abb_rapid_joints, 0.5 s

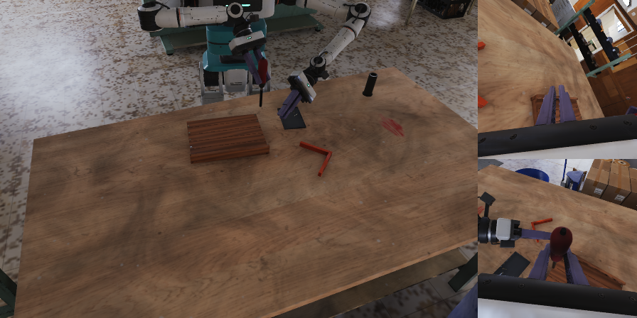R joints 94 20 -88 113 -127 73 -110, 512 62 1025, 62 35 -70, 49 -87 0, 29. L joints 76 59 -103 106 -6 -7 -32, 589 131 918, 68 -63 -37, -6 -55 83, 8. Torso joints 349. Base. Camera 1592 -123 1693, -71 6 -70, 9 100 0
T_ROB_R: MoveAbsJ [94.4,20.3,-88.2,113.2,-127.2,72.7,-110.0], vmax, fine, tool0;
T_ROB_R: g_MoveTo 29.0;
T_ROB_L: MoveAbsJ [76.3,58.9,-102.6,105.8,-6.0,-7.2,-32.1], vmax, fine, tool0;
T_ROB_L: g_MoveTo 8.0;
Set_torso [349.1];
Set_base [0.0,0.0,0.0];

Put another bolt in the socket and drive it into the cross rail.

T_ROB_R: MoveAbsJ [94.4,20.3,-88.1,113.3,-127.2,72.8,-109.9], vmax, fine, tool0;
T_ROB_R: g_MoveTo 1.0;
T_ROB_L: MoveAbsJ [81.4,60.7,-107.3,109.1,7.9,-14.6,-23.7], vmax, fine, tool0;
T_ROB_L: g_MoveTo 9.0;
